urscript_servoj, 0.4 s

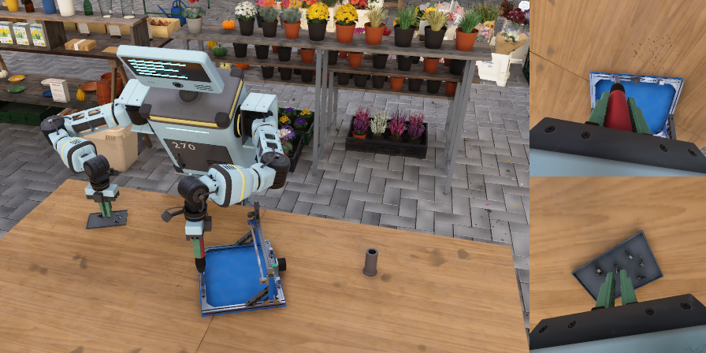R joints 98 66 -84 132 -106 85 -122, 372 -278 32, -2 -1 -100, -13 99 0, 11. L joints 118 29 -76 68 82 -100 143, 642 227 177, 5 1 -100, -96 -27 -5, 31. Torso joints 363. Base. Camera 1747 778 1190, -81 -25 -53, -28 96 -2
servoj([1.7110, 1.1511, -1.4695, 2.2969, -1.8512, 1.4907, -2.1210]) # right
rq_move(230) # right
servoj([2.0561, 0.5095, -1.3222, 1.1893, 1.4226, -1.7375, 2.5004]) # left
rq_move(183) # left
set_torso([0.363])
set_base([0.000, 0.000, 0.0000])

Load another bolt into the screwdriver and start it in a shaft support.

servoj([1.6911, 1.1536, -1.4766, 2.2945, -1.8790, 1.4689, -2.1046]) # right
servoj([2.0544, 0.5079, -1.3248, 1.1854, 1.4214, -1.7386, 2.4986]) # left
rq_move(255) # left
